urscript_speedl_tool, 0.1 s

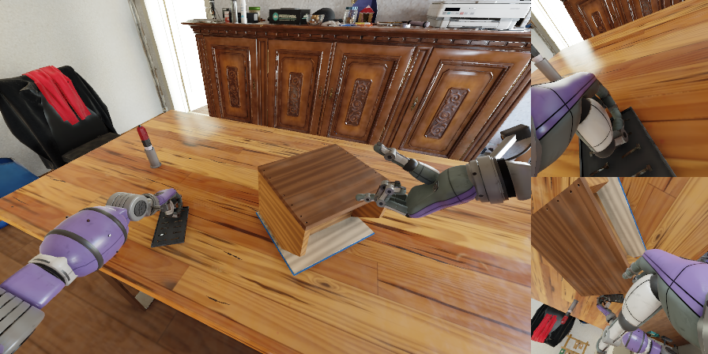R 197 249 306, -84 1 54, 0 100 -1, 72, tips 15 -12 123, 15 105 124, 6 44 75, -10 41 66. L -300 563 495, 20 97 15, 7 14 -99, 0, tips 18 -40 105, 19 -53 108, 6 -43 68, -10 -41 60. Base. Head 7 39. Camera 564, 0 64 77, 100 0 0

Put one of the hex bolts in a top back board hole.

speedl(in_tool([0.000, 0.000, 0.000, 0.00, 0.00, 0.00]), a=5) # right
rq_move(64) # right
set_thumb([0.000, 0.000, 0.000]) # right
set_index([0.000, 0.000, 0.000]) # right
set_middle([0.000, 0.000, 0.000]) # right
set_ring([0.000, 0.000, 0.000]) # right
speedl(in_tool([0.000, -0.002, -0.008, 0.00, 0.00, 0.00]), a=5) # left
rq_move(254) # left
set_thumb([0.000, 0.000, 0.000]) # left
set_index([0.000, 0.000, 0.000]) # left
set_middle([0.000, 0.000, 0.000]) # left
set_ring([0.000, 0.000, 0.000]) # left
set_base([0.000, 0.000, 0.00])
set_head([0.00, 0.00])
